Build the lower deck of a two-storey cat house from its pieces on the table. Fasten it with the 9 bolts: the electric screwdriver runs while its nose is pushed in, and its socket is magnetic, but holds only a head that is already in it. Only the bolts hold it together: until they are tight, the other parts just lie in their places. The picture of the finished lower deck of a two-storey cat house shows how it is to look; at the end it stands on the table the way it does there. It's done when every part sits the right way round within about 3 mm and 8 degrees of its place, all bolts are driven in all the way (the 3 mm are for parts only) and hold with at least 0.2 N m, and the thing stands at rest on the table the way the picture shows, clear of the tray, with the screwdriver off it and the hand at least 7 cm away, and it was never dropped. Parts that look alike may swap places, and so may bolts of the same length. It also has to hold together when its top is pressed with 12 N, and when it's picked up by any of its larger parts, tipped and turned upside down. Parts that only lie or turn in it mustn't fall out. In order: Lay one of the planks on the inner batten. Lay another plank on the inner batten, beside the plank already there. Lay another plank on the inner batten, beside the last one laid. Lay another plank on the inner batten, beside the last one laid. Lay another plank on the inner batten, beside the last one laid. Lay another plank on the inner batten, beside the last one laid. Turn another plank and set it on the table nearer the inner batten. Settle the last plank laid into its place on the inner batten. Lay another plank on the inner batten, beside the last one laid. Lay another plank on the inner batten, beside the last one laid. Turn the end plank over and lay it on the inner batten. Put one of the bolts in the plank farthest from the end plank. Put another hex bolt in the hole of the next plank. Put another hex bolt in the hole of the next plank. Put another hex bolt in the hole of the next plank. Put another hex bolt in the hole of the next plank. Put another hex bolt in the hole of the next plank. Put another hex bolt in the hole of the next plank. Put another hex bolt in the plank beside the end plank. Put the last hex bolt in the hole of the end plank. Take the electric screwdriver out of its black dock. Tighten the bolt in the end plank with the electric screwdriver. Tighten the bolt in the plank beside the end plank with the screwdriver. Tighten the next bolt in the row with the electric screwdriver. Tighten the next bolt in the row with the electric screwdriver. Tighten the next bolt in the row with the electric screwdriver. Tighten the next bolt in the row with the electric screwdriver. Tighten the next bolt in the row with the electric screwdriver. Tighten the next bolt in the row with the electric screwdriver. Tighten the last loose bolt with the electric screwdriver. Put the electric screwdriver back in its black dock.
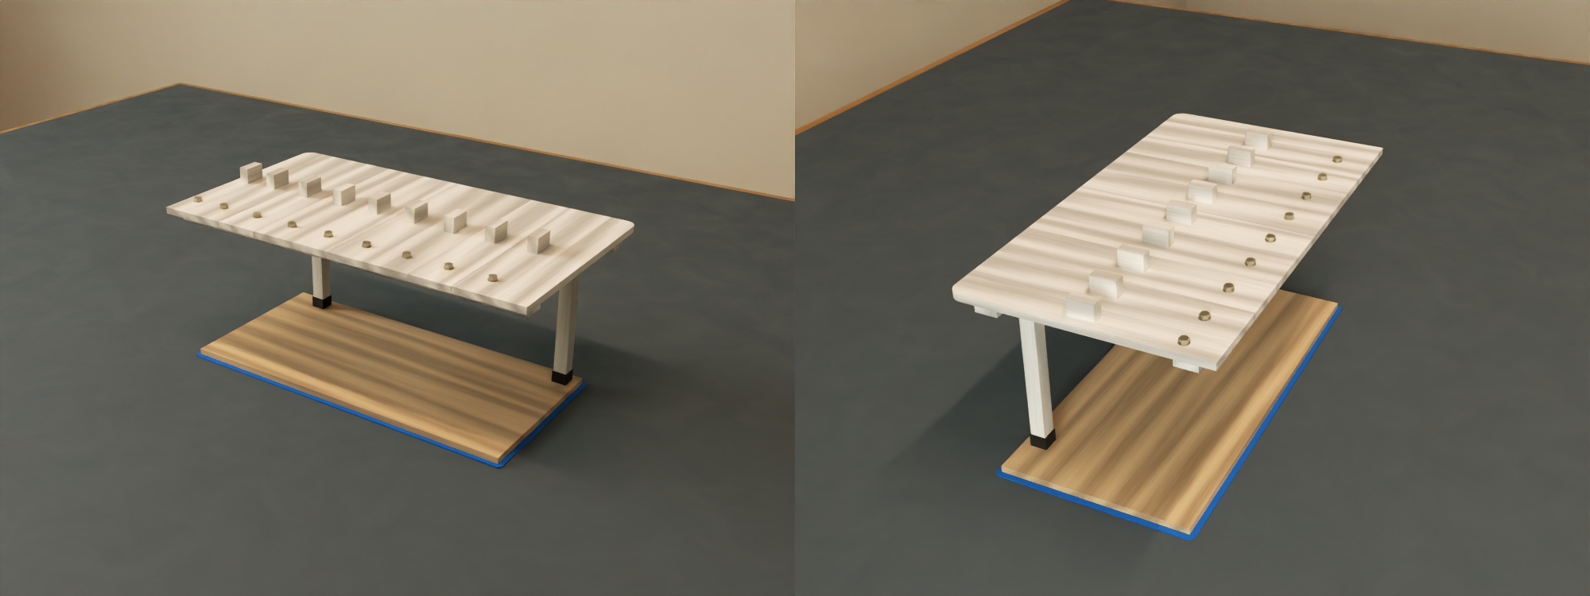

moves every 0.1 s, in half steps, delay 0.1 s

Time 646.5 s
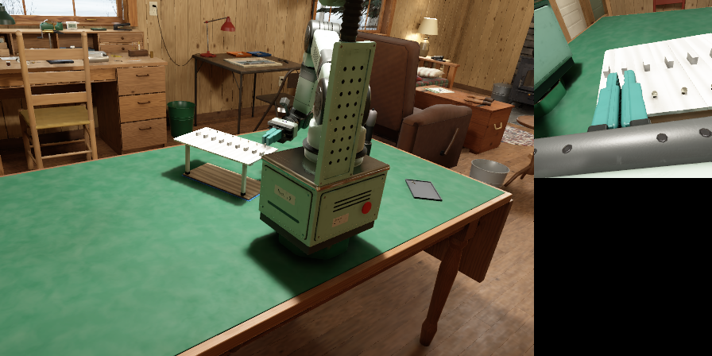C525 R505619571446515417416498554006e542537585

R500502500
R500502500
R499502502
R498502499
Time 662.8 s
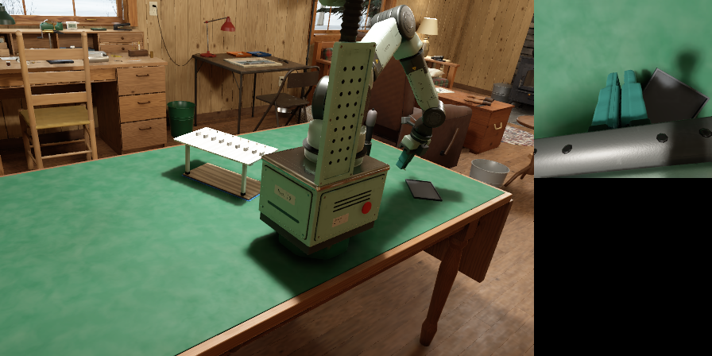C525 R627641595482594528583500556006e589521567

R393460466496454523500
R392464464496448528500
R392468459496446532500
R389470457499444536500
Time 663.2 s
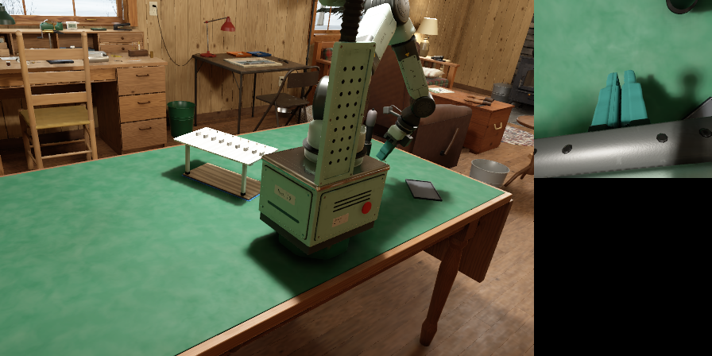C525 R607633588465592519566510575006e582512565

R391474461499446536500
R391472465498446538500
R388468471497446539500
R395466474498450540500
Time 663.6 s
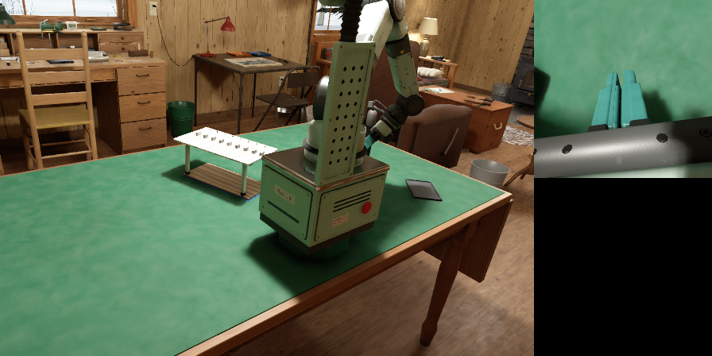C525 R581625579437577495522524595006e579510565

R394462476497452542500
R396460477497454544500
R395464479496456545500
R395466479495458547500
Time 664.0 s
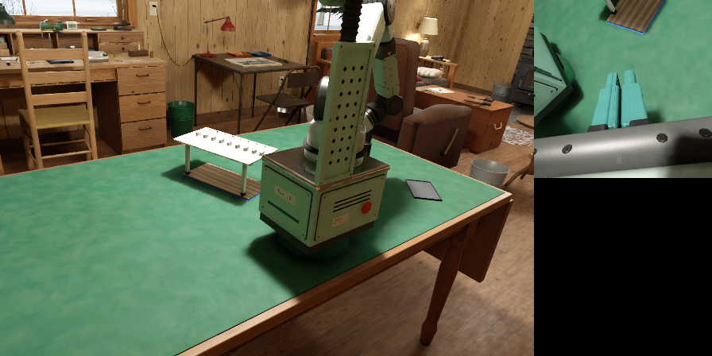C525 R558617573423555468479525595006e574512569

R396468482494460549500
R400472486493464551500
R396480491490466552500
R403494494488472546500
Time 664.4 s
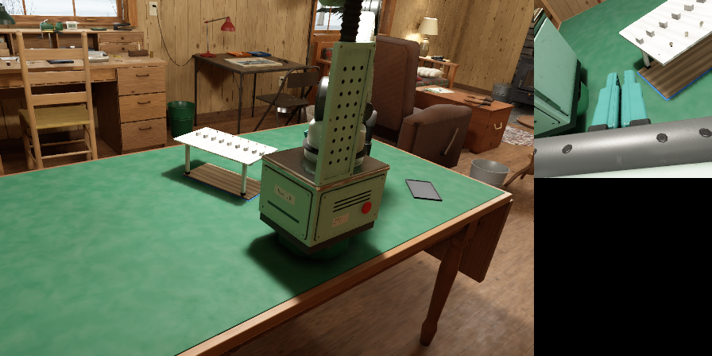C525 R535611569422524442445515582006e569521576

R408508497489478542500
R425520500493486530500
R441530500496494516500
R462530499
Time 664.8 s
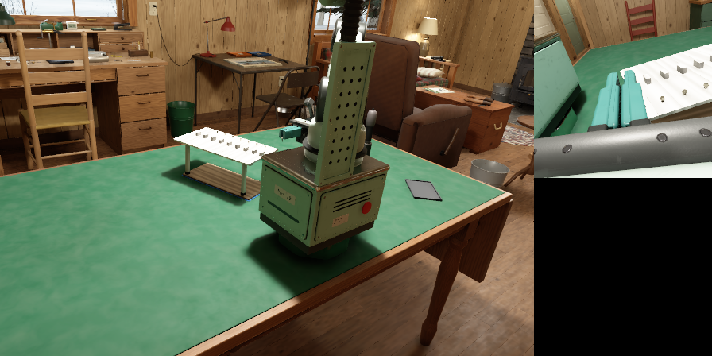C525 R516612568430497428428502570006e561536584

R479524500499500502500
R492518498
R496512498
hold
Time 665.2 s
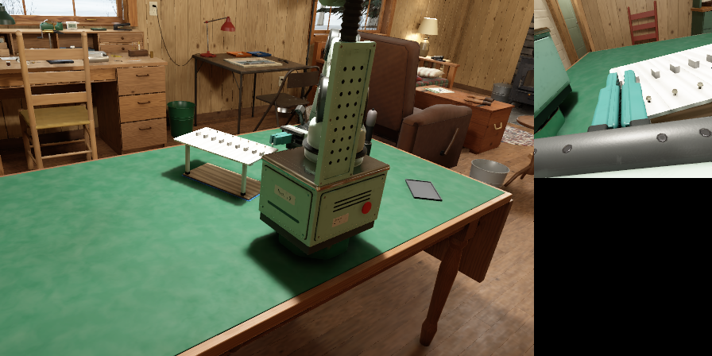C525 R511617568431494428428501569006e558543586

hold
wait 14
R500502500
R500506500
R500508500
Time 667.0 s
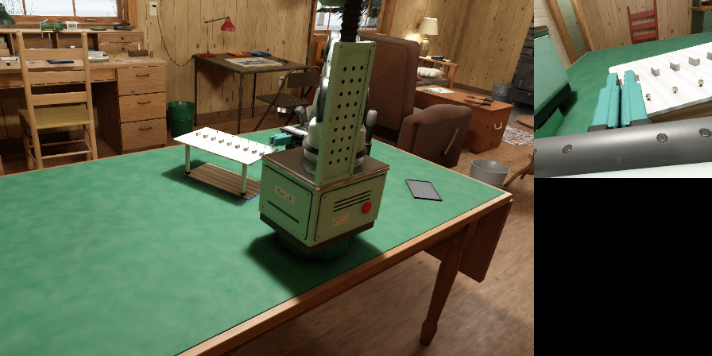C525 R511618568431494428428501569006e558543586

R500506500
hold
hold
R500502500
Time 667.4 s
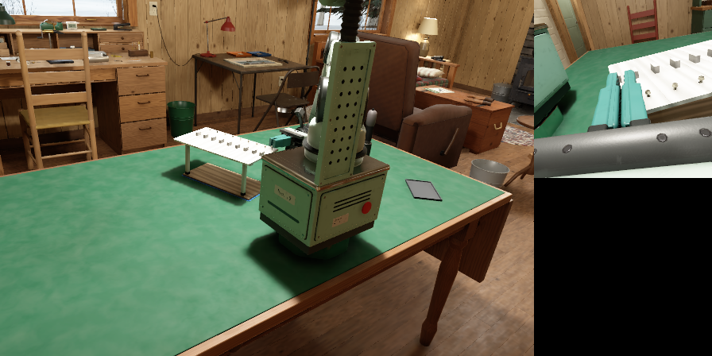C525 R511619568431494428428501569006e558545587

hold
R501502498
hold
hold
R500502500
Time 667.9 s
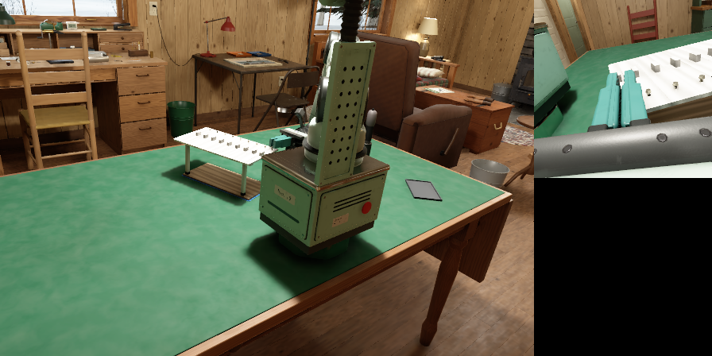C525 R511619568431494428428501569006e558545587

R499504502
R499504502
R500504500
R501504498
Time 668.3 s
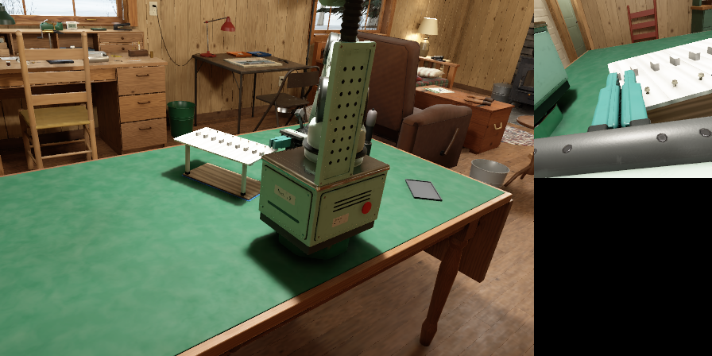C525 R511620568431494428428501569006e558545587

R500504500
hold
hold
hold
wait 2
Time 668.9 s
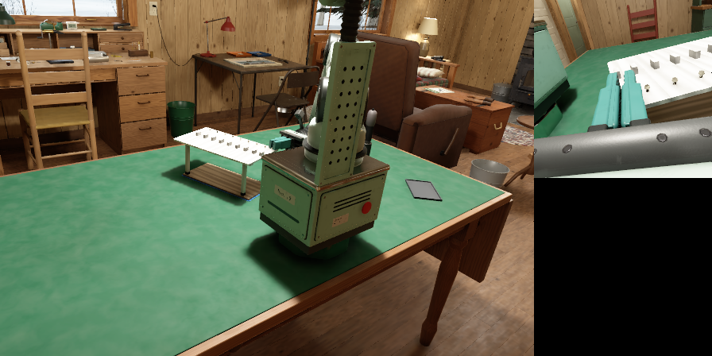C525 R511621568431494428428501569006e558546587

hold
hold
hold
hold
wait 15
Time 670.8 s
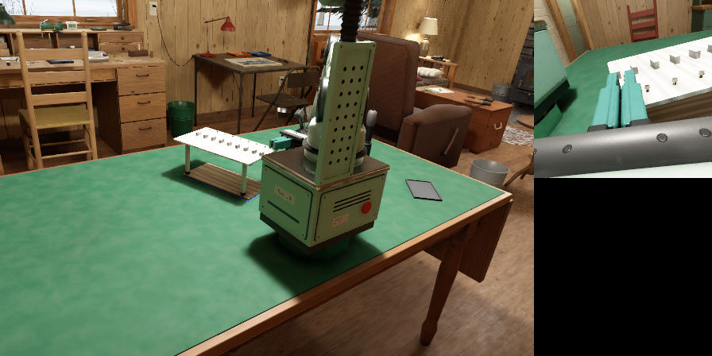C525 R511621568431494428428501569006e558546587

hold
hold
hold
hold
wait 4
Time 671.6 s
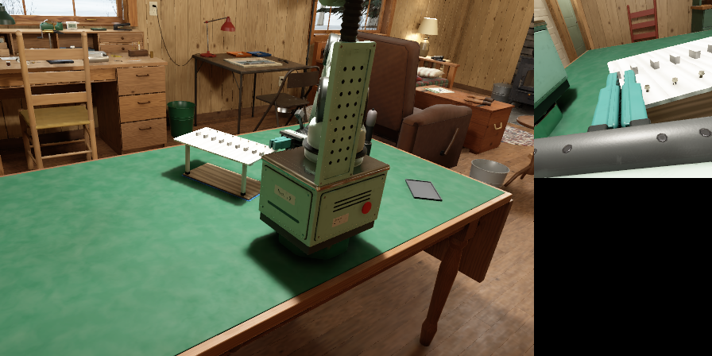C525 R511621568431494428428501569006e558546587

hold
hold
hold
hold
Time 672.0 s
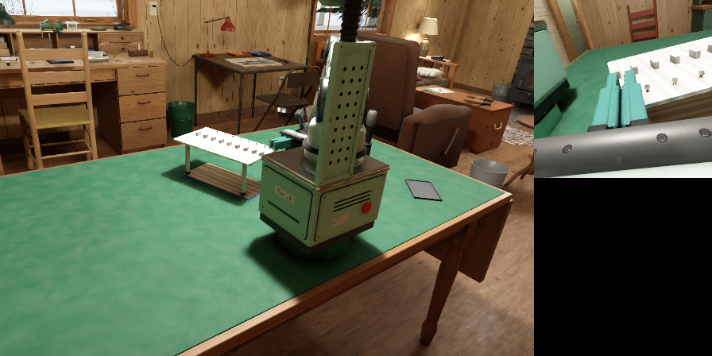C525 R511621568431494428428501569006e558546587

hold
hold
hold
hold
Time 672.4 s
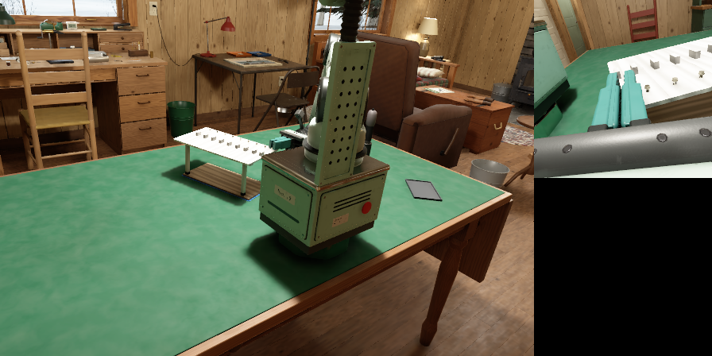C525 R511621568431494428428501569006e558546587

hold
hold
hold
hold
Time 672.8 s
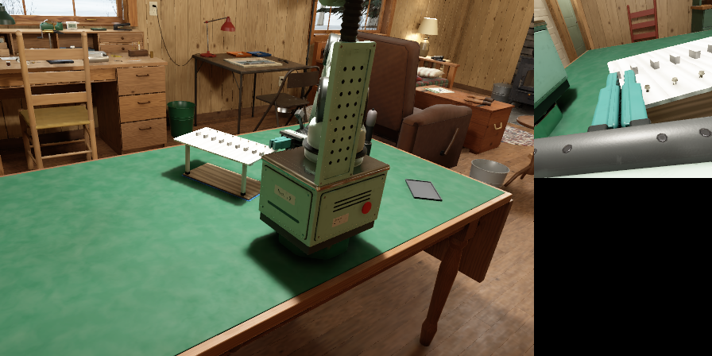C525 R511621568431494428428501569006e558546587

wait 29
R500500500500500500515
R500500500500500500507
hold
hold
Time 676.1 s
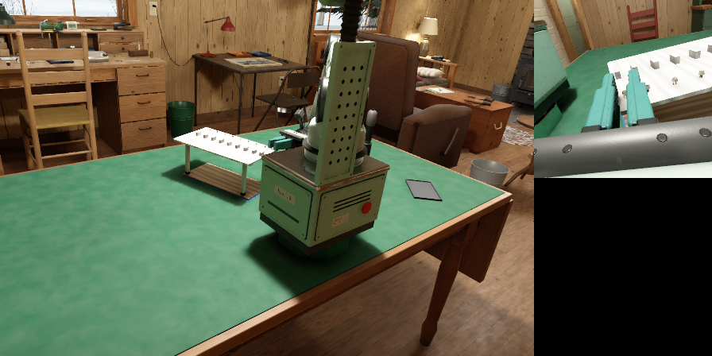C525 R511621568431494428428501569021e558546587

hold
hold
R502494501
R506482506
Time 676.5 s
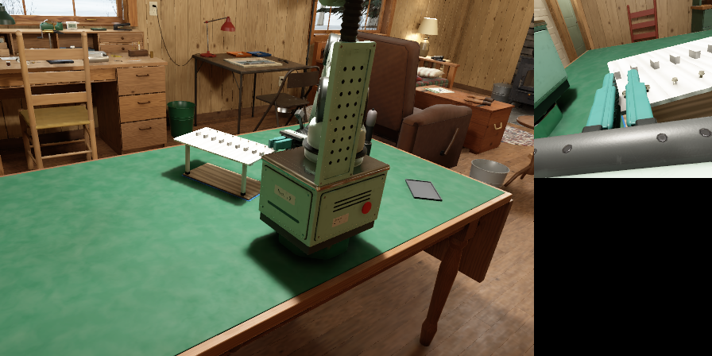C525 R511621568431494428428501569013e558546587

R517466514501500498540
R534454525504500497540
R550448537510500494540
R565452545523500487537
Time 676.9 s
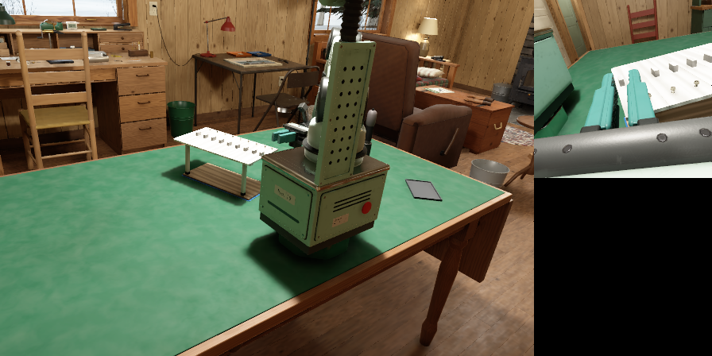C525 R515614571431496428428501569023e560540585

R578456550535498478500
R583462548542498473500
R587466550546498470500
R590468552546496470500
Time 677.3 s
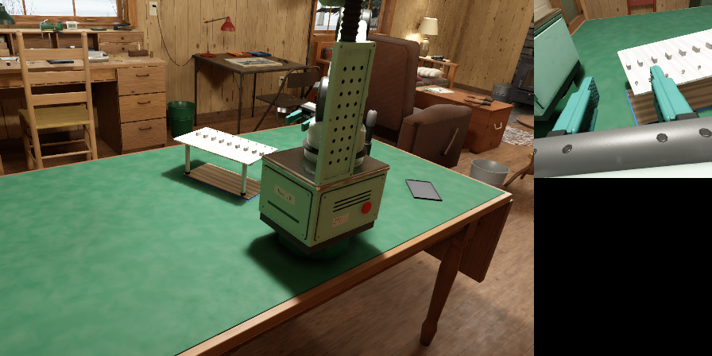C525 R528605580432518429427496569060e564523578

R591468555546494470500
R589468554546492470500
R592464553547492469500
R594462554545492468500
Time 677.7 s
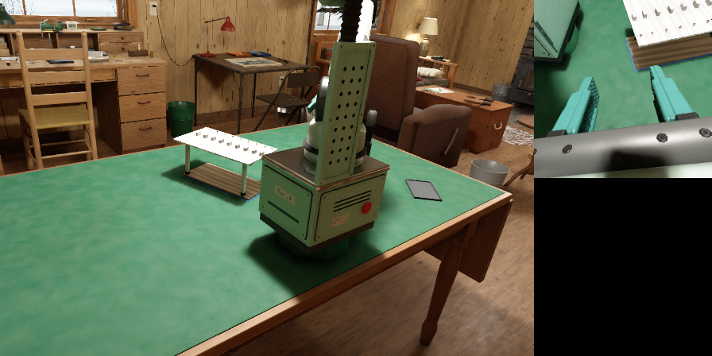C525 R547598592442555440424489564060e565509569

R595462555543492467500
R594466556543490467500
R599468561544488465500
R601472562543488464500
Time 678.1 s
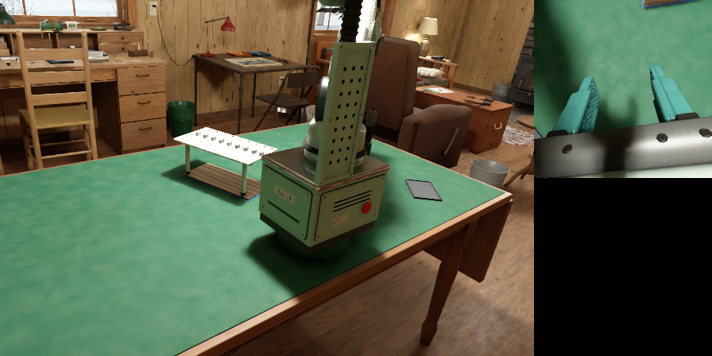C525 R570589605465586464416488553060e564499560

R601484560540490465500
R603498561539490467500
R591516555532490472500
R566534541520494481500
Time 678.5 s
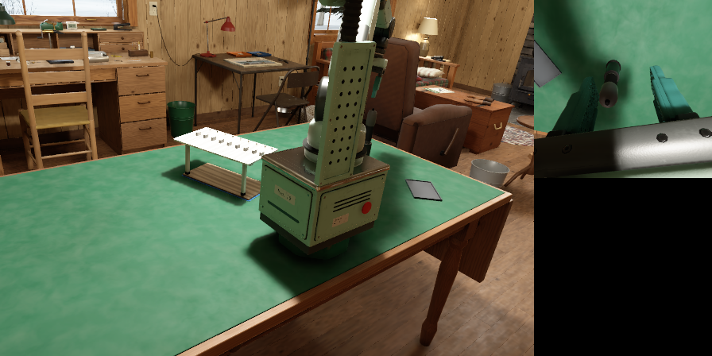C525 R593585618491599491410496543060e565496556

R544544524510498490500
R520540509
R504528502
R497514501
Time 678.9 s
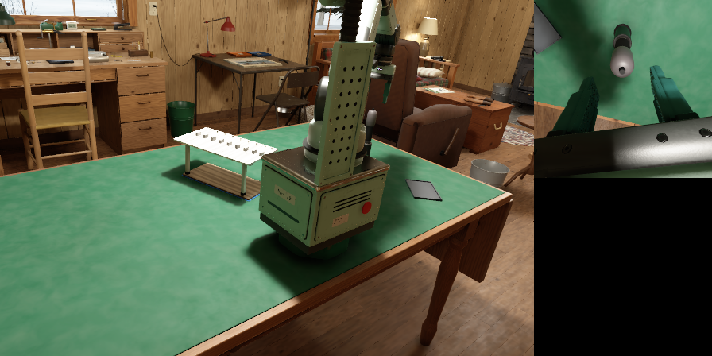C525 R603592624500600500409500541060e568499559

hold
hold
R500500500
hold
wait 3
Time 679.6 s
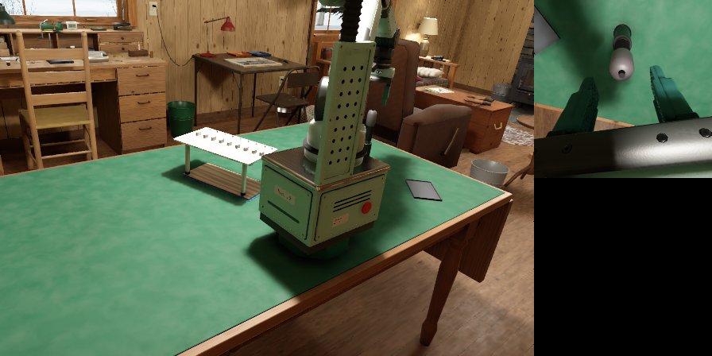C525 R603594624500600500409500541060e568500560

R500504500
R500514500
R503528499
R503546499
R501560498
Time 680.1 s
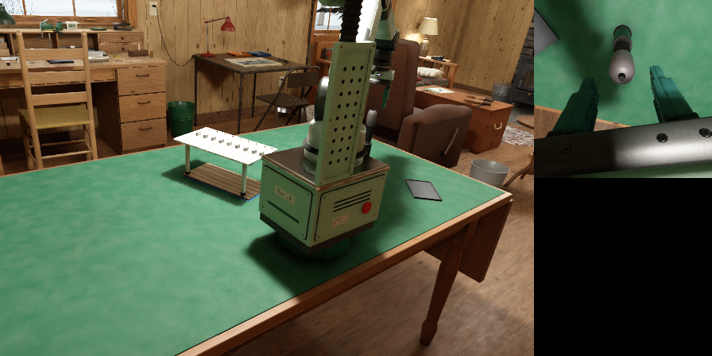C525 R603597624500600500409500541060e568501561

R501566498
R501566498
R500554500
R499538502
